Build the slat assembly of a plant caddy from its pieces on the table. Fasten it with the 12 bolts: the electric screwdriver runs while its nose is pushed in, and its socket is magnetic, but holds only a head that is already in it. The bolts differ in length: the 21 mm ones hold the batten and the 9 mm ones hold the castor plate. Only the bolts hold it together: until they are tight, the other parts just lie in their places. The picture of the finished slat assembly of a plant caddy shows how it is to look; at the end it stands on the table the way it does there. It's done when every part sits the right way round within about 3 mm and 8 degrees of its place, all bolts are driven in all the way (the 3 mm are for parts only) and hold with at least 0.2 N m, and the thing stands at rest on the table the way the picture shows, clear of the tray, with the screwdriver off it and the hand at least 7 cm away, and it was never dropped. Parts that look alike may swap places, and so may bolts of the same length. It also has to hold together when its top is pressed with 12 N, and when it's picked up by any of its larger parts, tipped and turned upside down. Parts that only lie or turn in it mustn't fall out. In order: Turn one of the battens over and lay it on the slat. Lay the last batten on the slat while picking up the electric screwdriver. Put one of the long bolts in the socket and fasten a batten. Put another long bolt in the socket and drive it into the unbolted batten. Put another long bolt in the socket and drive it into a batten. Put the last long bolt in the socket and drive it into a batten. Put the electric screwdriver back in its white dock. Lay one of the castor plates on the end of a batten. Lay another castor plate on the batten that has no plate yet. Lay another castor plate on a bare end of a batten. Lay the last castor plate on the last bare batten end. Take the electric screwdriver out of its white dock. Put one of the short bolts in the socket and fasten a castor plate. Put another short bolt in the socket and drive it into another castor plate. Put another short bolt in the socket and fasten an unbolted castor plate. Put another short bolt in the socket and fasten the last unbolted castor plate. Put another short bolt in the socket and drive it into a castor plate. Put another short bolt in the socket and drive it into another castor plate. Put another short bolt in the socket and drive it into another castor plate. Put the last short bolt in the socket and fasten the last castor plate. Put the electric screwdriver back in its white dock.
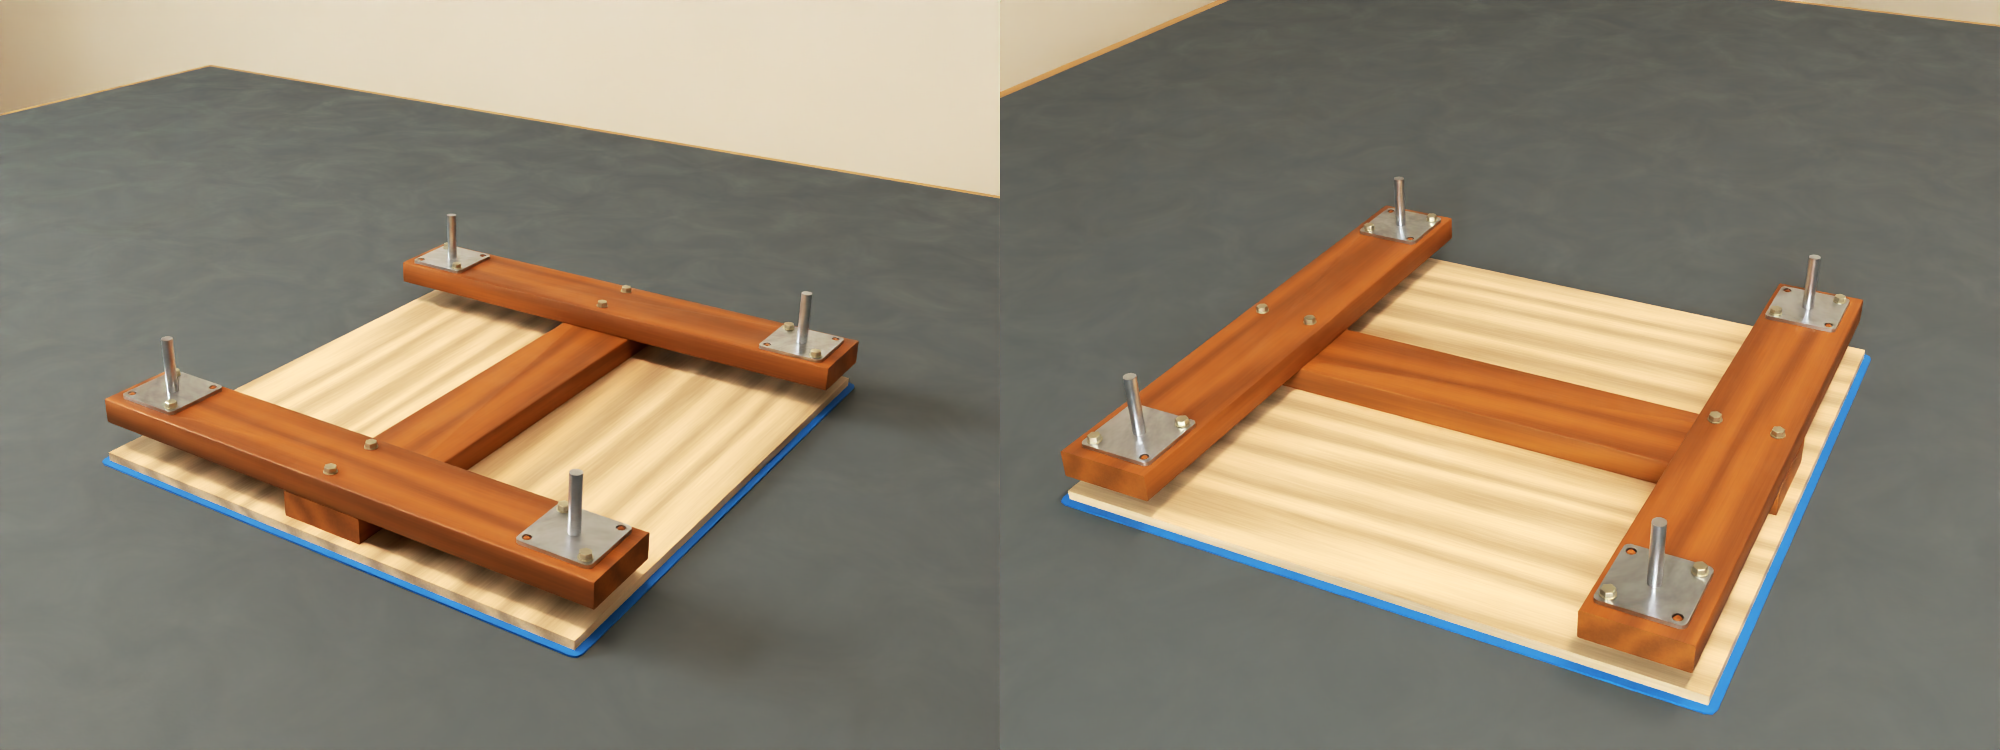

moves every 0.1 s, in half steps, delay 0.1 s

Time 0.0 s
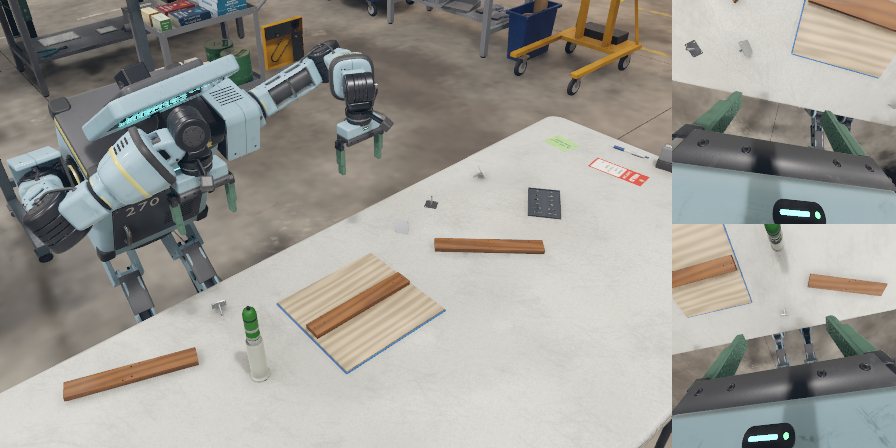C537 R421692513500600500421500438110e356672489 L503715599500600500421500439110e484672672

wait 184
R500496500 L500496500
R499482502e499482504 L500482500e493470502
R499462502498500499500e496462505 L500464500498500499500e486442504
R498448501e496448507 L498450501e486426504
R498448501e495446509 L498446501e487422502
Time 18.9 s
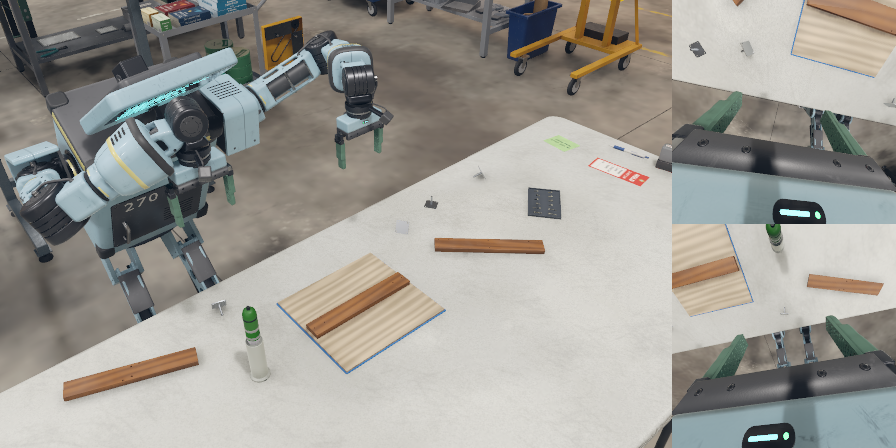C537 R421686513500600499421500438110e356668490 L503709599500600499421500439110e482666673

R500450500e495448509 L500448500e490422499
R502460499 L502460499e492434498
R502478499 L502478501e497454497
R502498499502500501500e502498499 L500496500502500501500
L500504500e501494496
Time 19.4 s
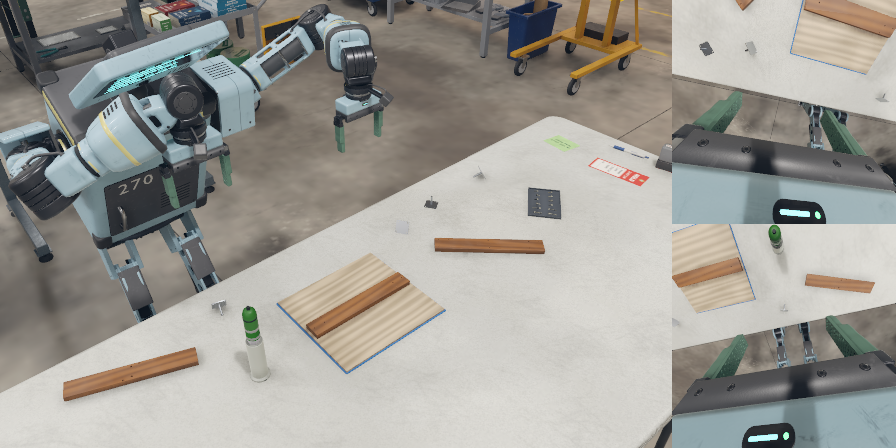C537 R421676513500600499421500438110e354654492 L503698599500600499421500439110e479648673

R501502498
hold
hold
hold
hold
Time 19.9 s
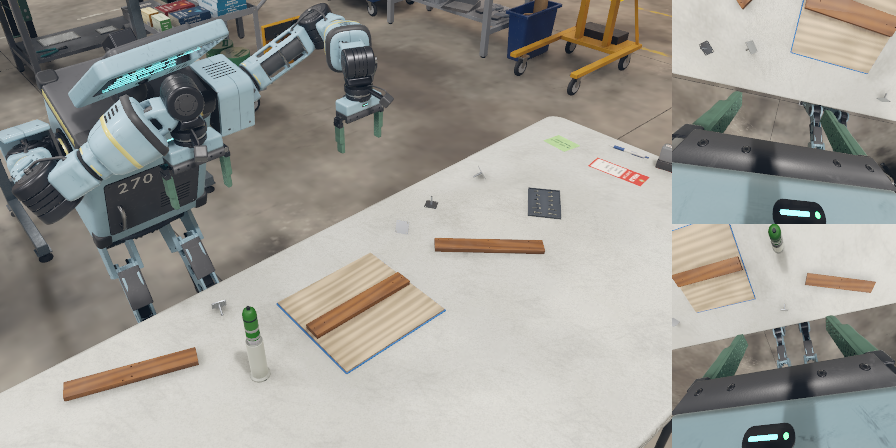C537 R421676513500600500421500438110e355657492 L503699599500600500421500439110e479647672

hold
hold
hold
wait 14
L495514496493504502500
L486534491482508505500
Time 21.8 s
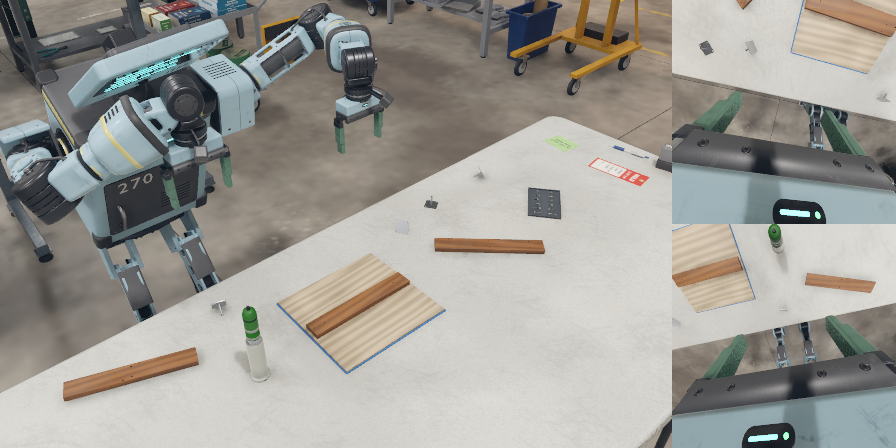C537 R421676513500600500421500438110e355657492 L503699599500600500421500439110e479647672

L482544490475512507500
L482546490473514506500
L480548490473514506500
L477546487475514507500
L478542485477512506500
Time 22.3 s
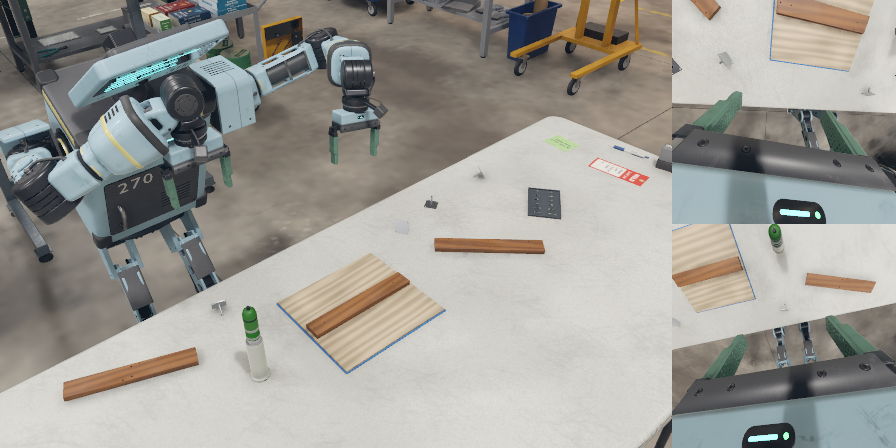C537 R421676513500600500421500438110e355657492 L499710596494597478415483449110e482670681

L481538486477510506500
L483536488477510506500
L478536489477510506500
L457532476474506515500
L432528456470502530500
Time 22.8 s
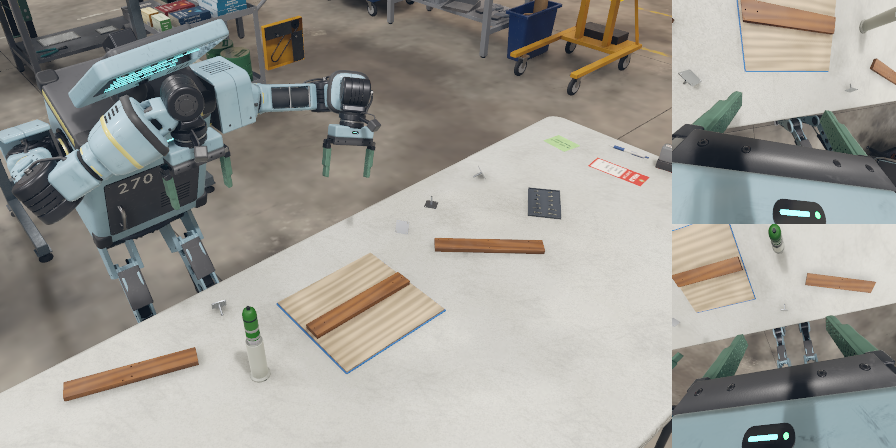C537 R421676513500600500421500438110e355657492 L493720593486590458412469464110e479706681

L429518445475500532500
L441508446488500526500
L467496456503498511500
L492488470515496498500e538458472
L506484479519494491500
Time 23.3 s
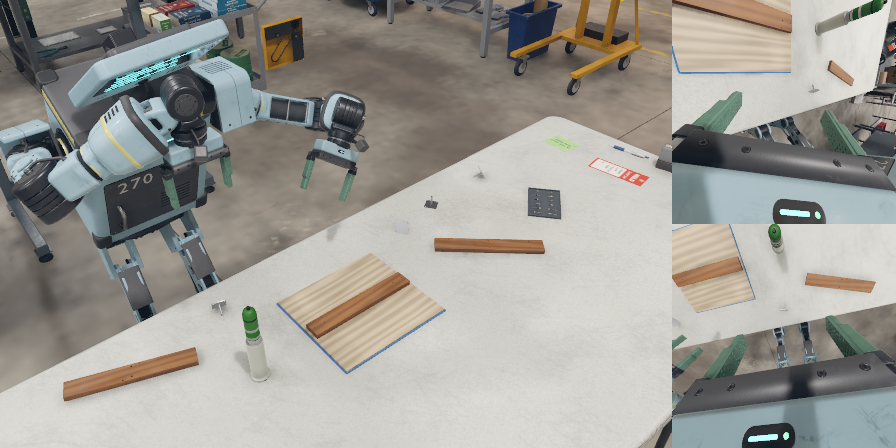C537 R421676513500600500421500438110e355657492 L478724580467577445421446471110e477716676

L510484480521494492500
L510484480522494490500e536464450
Re498494501 L511482478524494489500
L511480476525494487500e528498416
L510478474525494487500
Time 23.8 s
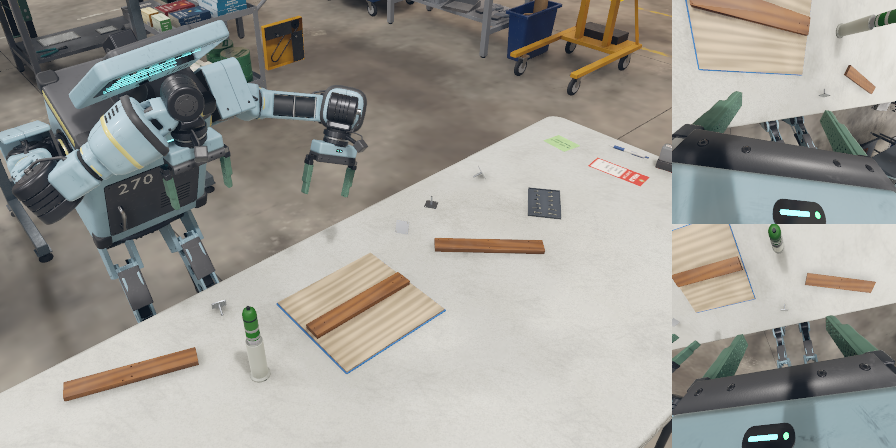C537 R421677513500600500421500438110e355656492 L480720574477589462419460456110e488707663

L511476472527492485500
L511478472529492486500e517482409
L511472472528492484500e517452424
L510474474526492483500e517426445
L510476476524492484500e514416456
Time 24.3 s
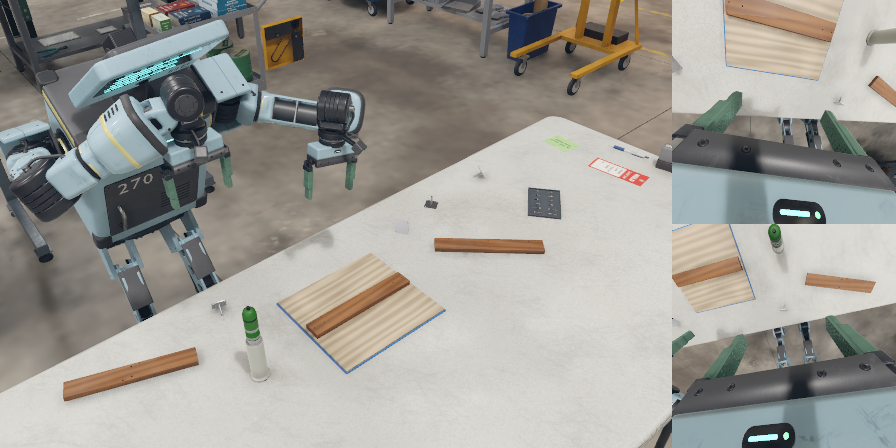C537 R421677513500600500421500438110e355655492 L483714567490598483419482444110e494701639

L508482481518494489500e507430469
L505490491510498495500
hold
hold
hold
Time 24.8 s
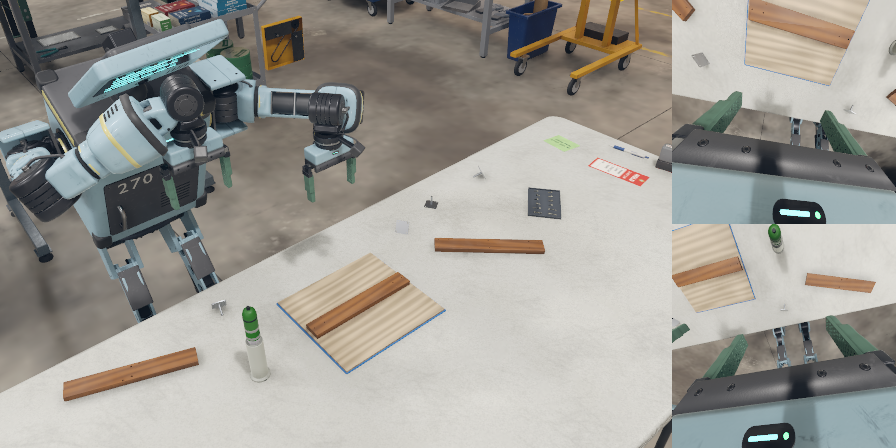C537 R421676513500600500421500438110e355655492 L485710562500600500421500439110e495688631

hold
hold
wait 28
R493514496500512500500e488500492
R483534488500528500500e467494484
R472556481500544500500e446488477
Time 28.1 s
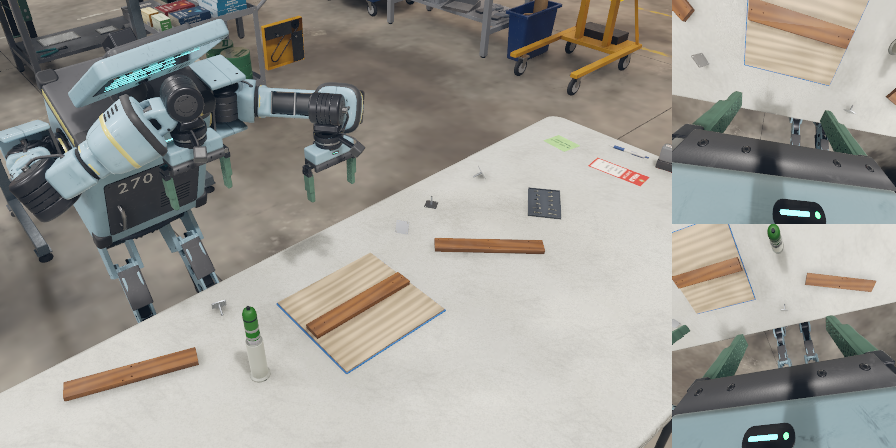C537 R421677513500600500421500439110e354655491 L485710563500600500421500439110e495688632

R463576476500560500500e437492474
R460580473500568500500
R458590473502570501500
R458590473501572498500e446532473
R456588472500572500500 Le501496504
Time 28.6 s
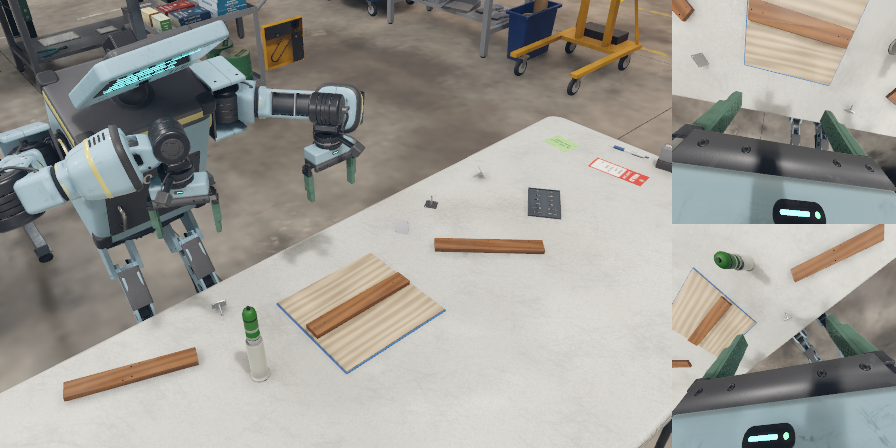C537 R411698506500600500400500493110e338657484 L485710563500600500421500439110e496688631

R456586472500572500500
R458582473500572500500e452544479
R456594472502574501500
R459588471500574500500
R459584471498572499500
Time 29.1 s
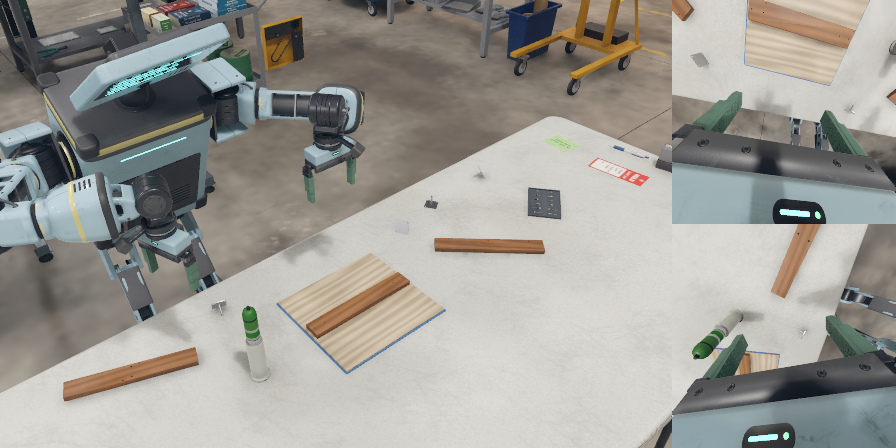C537 R399723498500600501419499559110e325668478 L485710563500600500421500439110e496689631

R456590472500570500500
R465592477500558500500
R478592485500540500500
R488578492500522500500
R497562497
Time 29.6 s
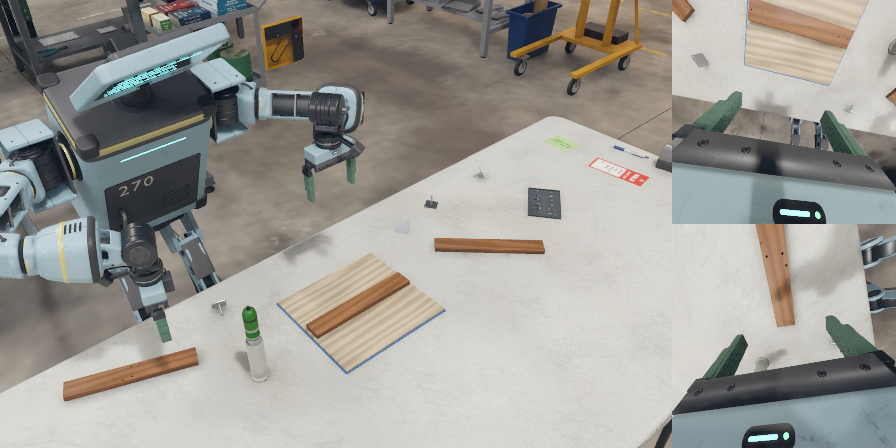C537 R389747491500600500464500593110e315680475 L485710562500600500421500439110e496688631

R500538500
hold
hold
hold
hold
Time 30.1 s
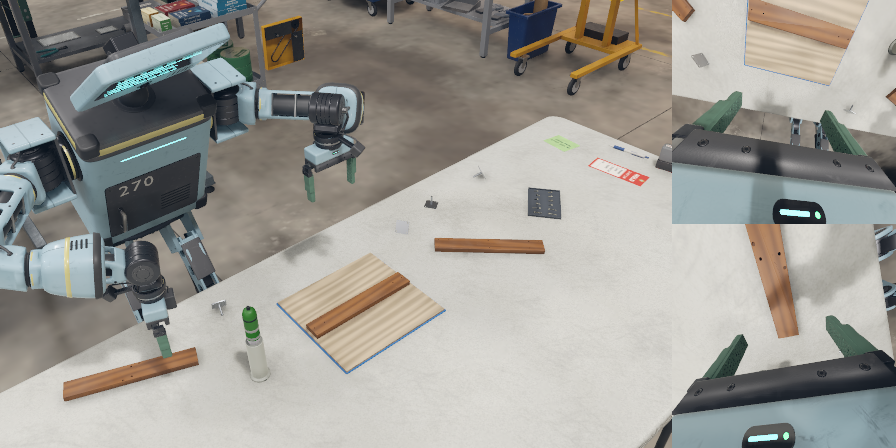C537 R389756491500600500467500594110e315684475 L485710563500600500421500439110e496688631

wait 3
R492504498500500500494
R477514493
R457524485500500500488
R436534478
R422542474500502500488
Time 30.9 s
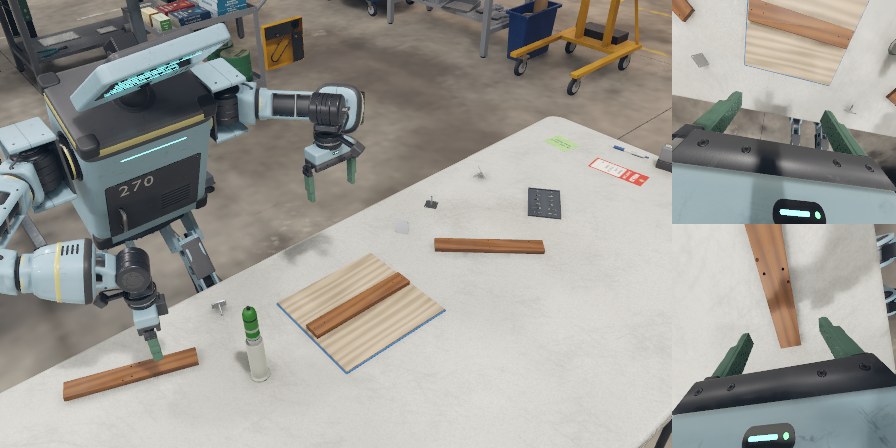C537 R382760489500600500467500594093e310686475 L485710563500600500421500439110e496689631

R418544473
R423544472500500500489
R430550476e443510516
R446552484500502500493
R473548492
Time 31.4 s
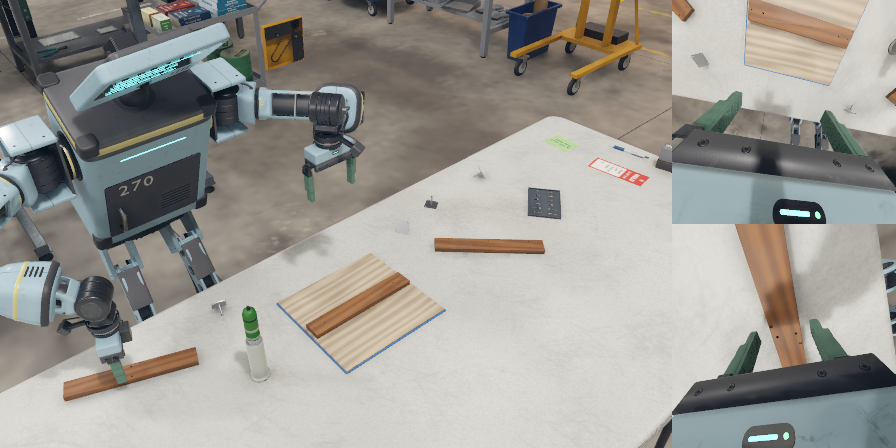C537 R363771482500600500467500595069e291690479 L485710563500600500421500439110e496688631

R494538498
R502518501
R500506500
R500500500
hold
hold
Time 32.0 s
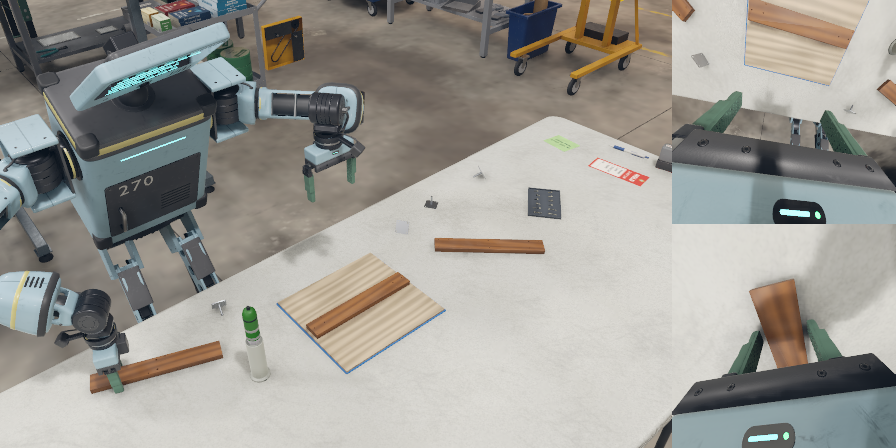C537 R359779481500600500468500595062e289693479 L485710563500600500421500439110e496688631

hold
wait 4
R500484500
R500464500500500500510
R517452505
R540448514499498502525
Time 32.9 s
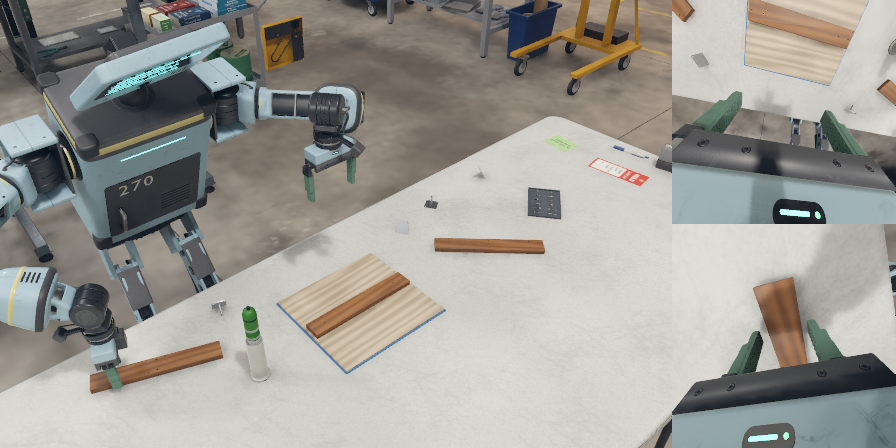C537 R360774481500600500468500595070e288691480 L485710562500600500421500439110e496688631

R563450519e555480484
R576454524500500500516
R582458527500500500500
R581462529500498500508
R570468524e569484492
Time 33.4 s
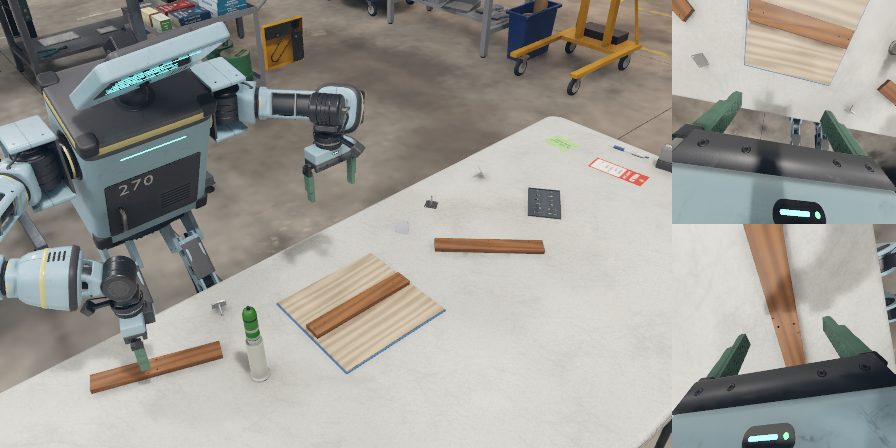C537 R379761488500600500467500595109e303687476 L485710562500600500421500439110e496688631

R553474518
R531484509
R513492504
hold
hold
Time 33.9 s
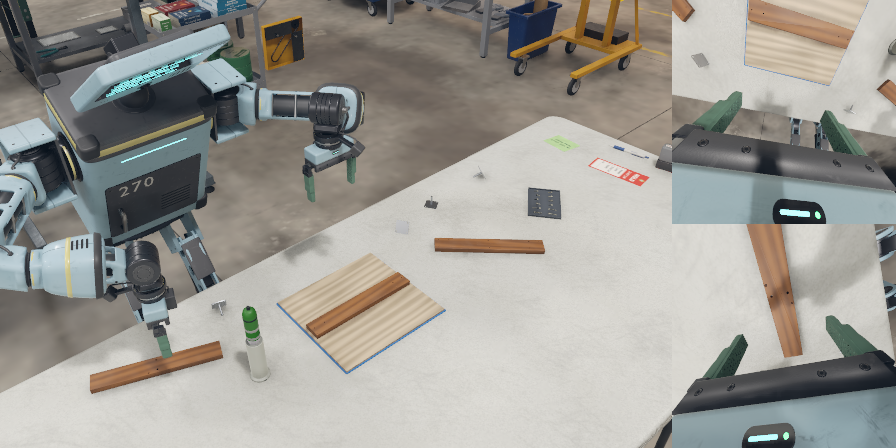C537 R389756491500600500467500594110e315685475 L485710562500600500421500439110e496689631

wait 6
R498500499500500500491
R489512495
R474526490500500500481
R457542485
R445554483500502500482
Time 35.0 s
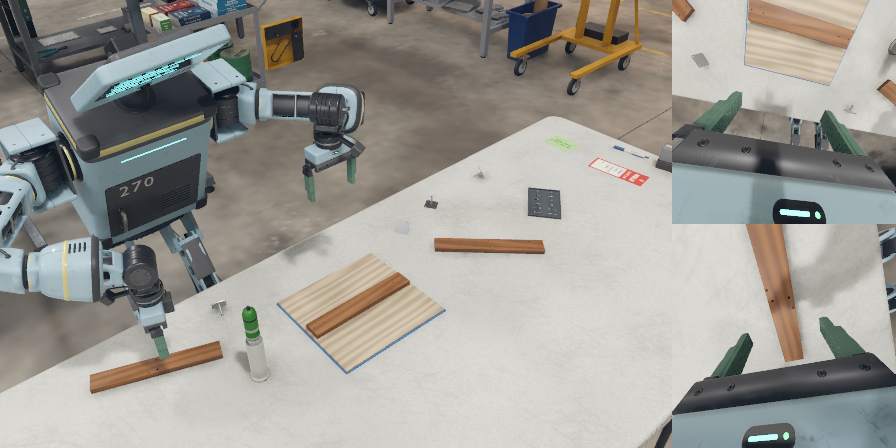C537 R386759490500600500467500594087e313686475 L485710563500600500421500439110e496689631

R445564483
R455566484500502500492
R472558489
R489546496e499514502
R498528499
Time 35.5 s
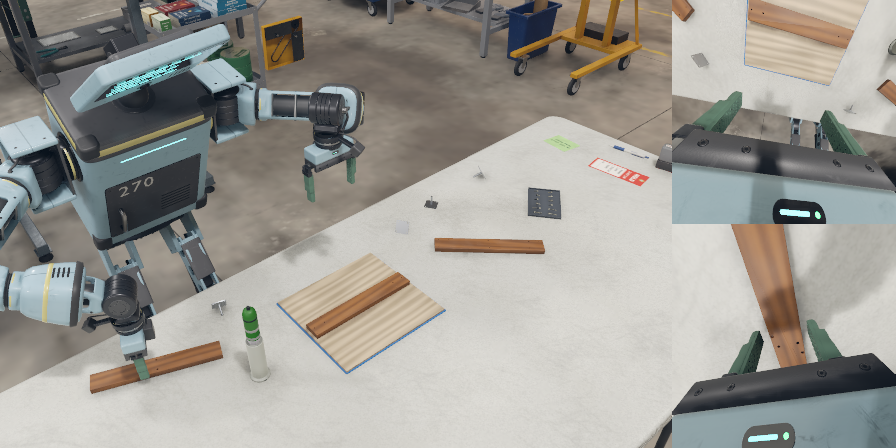C537 R374776486500600500468500595062e303693476 L485710562500600500421500439110e496689631

hold
hold
hold
hold
hold
R500500500500500500460
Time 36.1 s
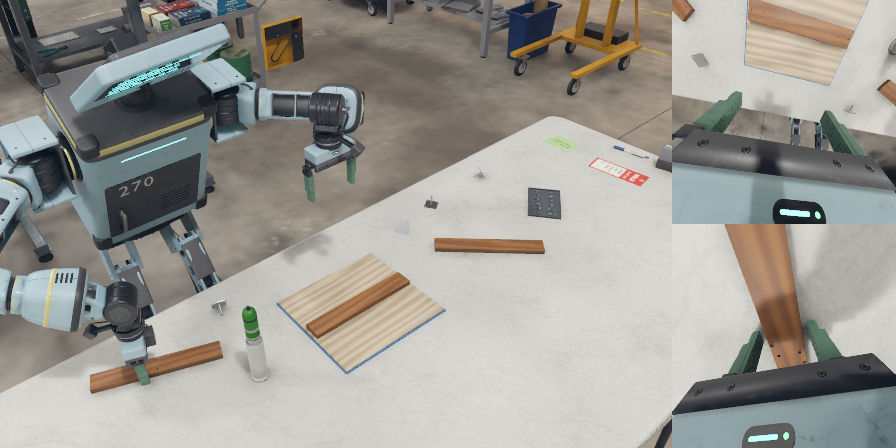C537 R373779486500600500468500595062e303694476 L485710563500600500421500439110e496689631

R500500500500500500460
R500500500500500500460
R500500500500500500490
R500500500500500500490
R500500500500500500490
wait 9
R500490500 L494494498496496505500e501490509
R500470500 L481482494490490514500e501480517
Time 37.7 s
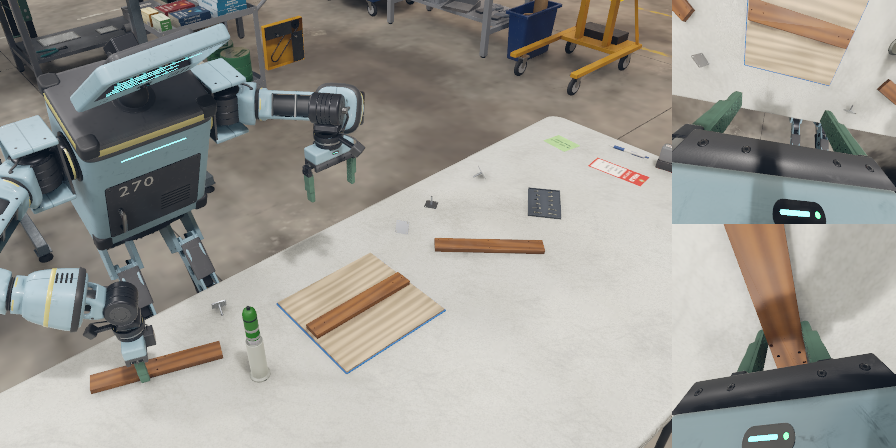C537 R373779486500600500468500595046e303694476 L485710562500600500421500439110e496689631

R500444500 L468468490482484524500e502474528
R500420500 L455458484476478537500e502476534
R499408502 L448452480473474546497
R502398501 L442442478472474550500
R503402503e491454501 L441442480475476553500
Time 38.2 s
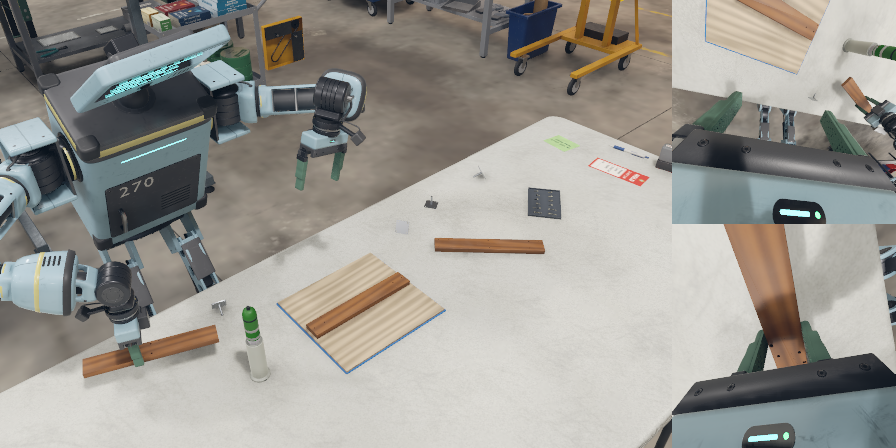C537 R373762486500600500468500595046e300687476 L475701559476595480436469430107e496684638

R509408505 L443442482477476556500
R519414508504496495500 L445440483479478556497e496510534
R527418513511486485500 L445438483482480557507
R538422518519476472500 L445438481484482560500
R548432527524470463500 L445442483484484560500
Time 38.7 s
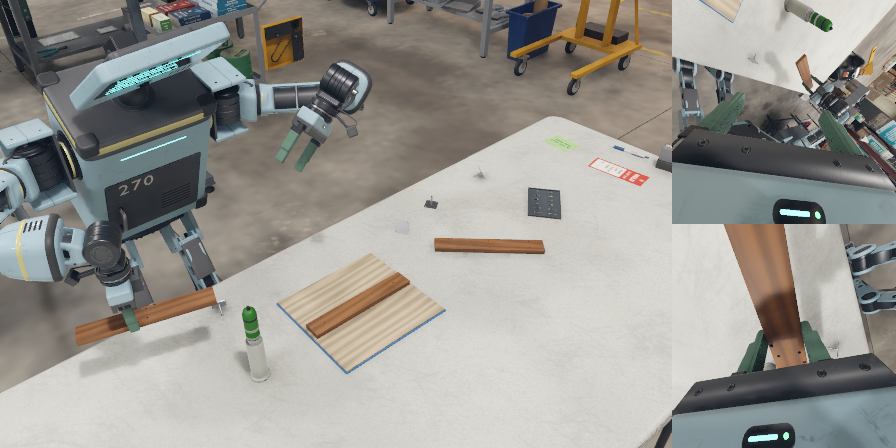C537 R377737488505600503464499593046e298676477 L460684554441566453478431431104e495686646

R558434530522468455500 L446436484484488560497
R561438531521466452500 L450434487485490562500
R563438532519466451500 L448438484488492561500
R565438535516468448500 L443444480489496555500
R563438532515472446500 L437454474491498543506
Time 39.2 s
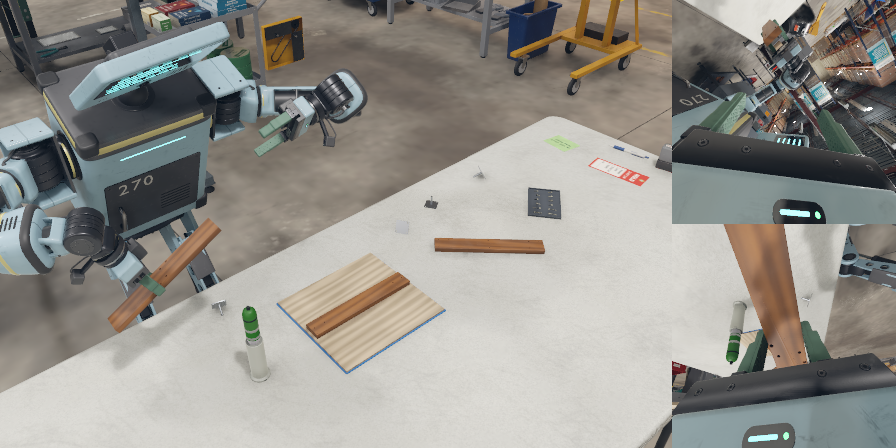C537 R393719496539587530436502577046e295679478 L445667549423518439529425441101e494693650

R563436532513474445500 L426466467495500522500
R563434532511476443500 L425478464498500506504
R561434531507478442500e516532496 L439484469
R561434531506482441500 L459492477
R559432533506484439500 L482496490
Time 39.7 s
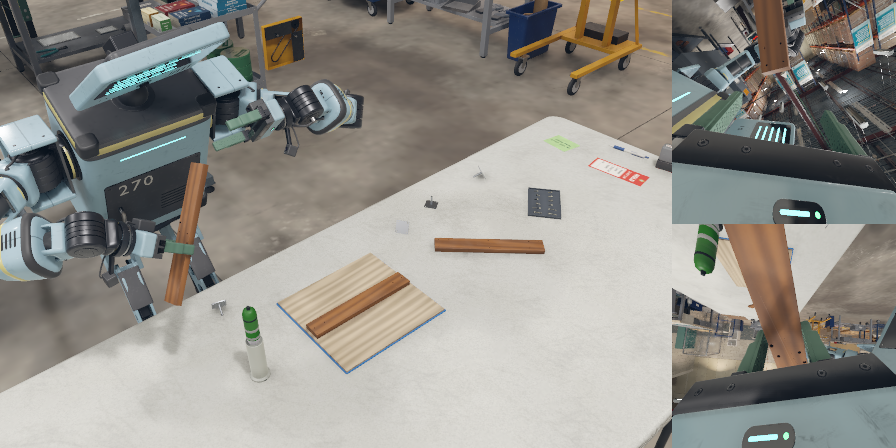C537 R408703504564558550427527562046e298686477 L429658541421500438544429444110e495695638

R558434530504488439500
R556436528504492440500
R549440524502494446500
R538452518501496456500
R526468512501500471500
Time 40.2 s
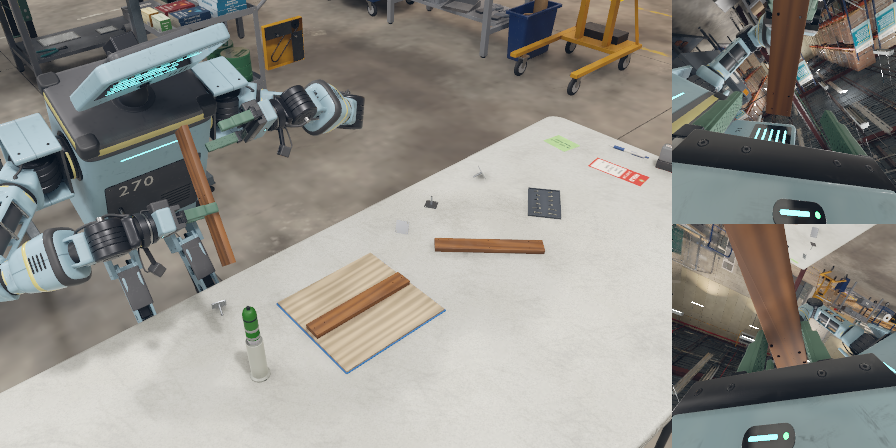C537 R425684513578511561448565555046e309701477 L425657539422500438544429445110e495694636

R511486505502500486500 L498500499
hold
R500500500
hold
hold
